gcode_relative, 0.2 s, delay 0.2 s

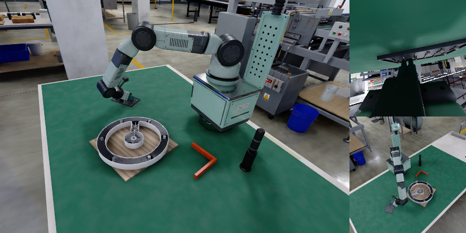R 332 -400 21, -69 -39 -61, 49 -87 0, 6. Camera 659 572 616, -45 -68 -58, -85 52 6

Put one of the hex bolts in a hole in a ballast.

G91 G1 X0.8 Y2.9 Z6.6 A0.8 B-1.1 C0.0 S0.3
